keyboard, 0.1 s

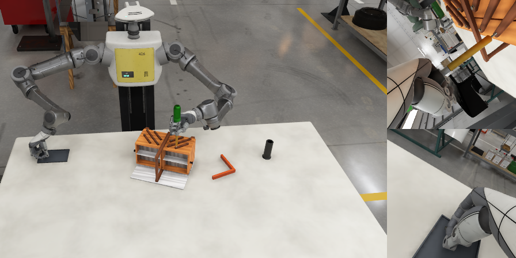R -718 1326 1456, 14 97 -18, -96 9 -25, 0, tips 19 45 123, 19 56 124, 7 47 74, -11 45 65. L -41 1049 1336, -30 8 -95, 94 -10 -31, 0, tips 23 -65 115, 22 -42 71, 6 -40 72, -11 -39 64. Base. Camera 1333, 3 60 80, 100 -5 0

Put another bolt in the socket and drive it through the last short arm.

L> f1
